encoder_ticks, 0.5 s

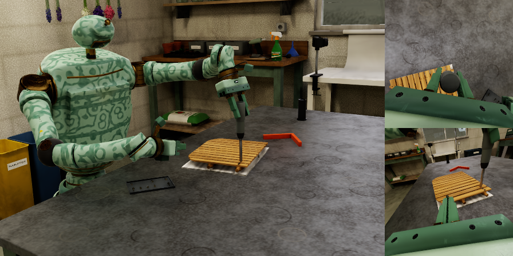R joints 72 19 -52 71 139 -74 124, 604 32 865, -9 96 -26, 99 12 8, 2. L joints 110 26 -74 65 104 -103 64, 737 193 968, 43 -4 -90, -10 -100 0, 34. Torso joints 175. Base. Camera 1631 -921 1314, -69 68 -26, 71 71 -4
2862,2269,1455,2855,3631,1211,3461,2,3298,2339,1205,2784,3228,875,2772,34,175,0,0,2048

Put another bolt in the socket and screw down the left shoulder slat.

2835,2222,1490,2794,3694,1210,3434,0,3291,2338,1203,2781,3223,880,2769,24,175,0,0,2048
